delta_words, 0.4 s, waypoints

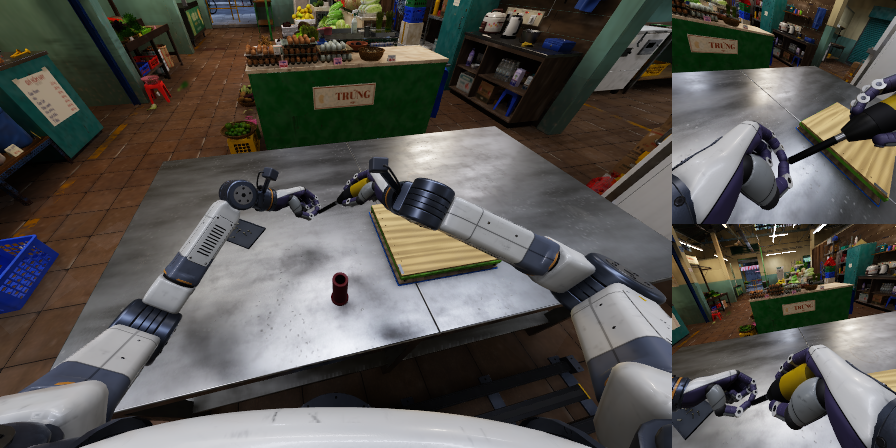R 33 368 428, -68 69 25, 23 -13 96, 27, tips 16 24 124, 24 66 125, 6 66 125, -10 43 56, -22 42 51. L -53 466 456, 72 65 -24, -25 -7 -96, 0, tips 17 -42 106, 19 -54 108, 7 -45 64, -10 -42 57, -22 -41 51. Base. Head 0 48. Camera 596, 0 74 67, 100 0 0

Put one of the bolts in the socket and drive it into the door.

R left 2 down 1 near 1 tipaway 0 close 15t504529490i498487495m500488495r500500500l501499501 L right 2 up 4 near 2 tipnear 1 ccw 3 tipleft 5 open 1t503489493i502511493m500500500r500499499l500500500 B500500500
